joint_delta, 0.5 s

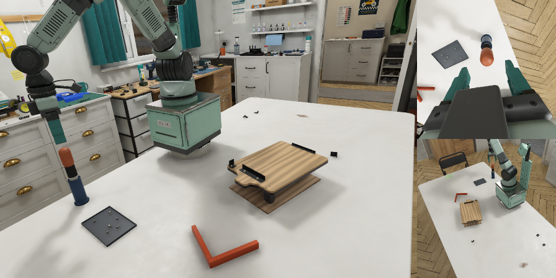R joints 72 34 -38 108 28 48 -17, -83 -482 249, 0 0 -100, -95 31 0, 70. Camera 717 -763 517, -57 71 -41, 80 59 -8

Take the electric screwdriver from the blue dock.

R522533529517531452474488
